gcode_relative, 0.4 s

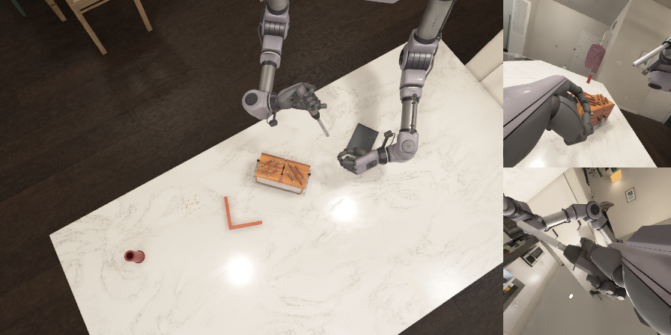R 368 -44 418, 55 70 46, -79 61 1, 0, tips 65 96 78, 20 32 76, 5 29 63, -10 28 59, -27 39 71. L 406 78 158, -30 -83 -46, -87 44 -22, 0, tips 16 -41 107, 21 -52 109, 5 -44 67, -12 -41 60, -27 -39 55. Base. Camera 864 -172 1358, -28 -5 -96, -16 99 0

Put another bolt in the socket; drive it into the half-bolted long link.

T2 G91 G1 X23.1 Y-22.6 Z22.5 A-1.0 B11.7 C16.8 S0.2
